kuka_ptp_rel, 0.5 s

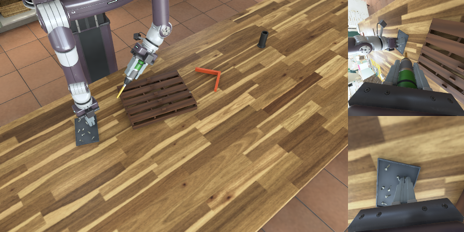R joints 1 70 38 72 14 1 -22, 390 -196 16, 0 0 -100, -12 99 0, 2. L joints -2 40 47 90 96 44 -96, 394 23 203, 9 -70 -71, 9 72 -69, 33. Torso joints 872. Base. Camera 1247 -292 1022, -54 33 -77, 51 86 1

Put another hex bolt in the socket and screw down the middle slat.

R: PTP_REL {A1 0.60, A2 2.80, A3 -16.56, A4 15.06, A5 -1.56, A6 1.93, A7 8.09}
R: GRIP(0.0)
L: PTP_REL {A1 -1.51, A2 1.18, A3 0.37, A4 -1.34, A5 1.70, A6 -0.08, A7 -0.27}
L: GRIP(1.4)
SET_torso({t1 7.0})
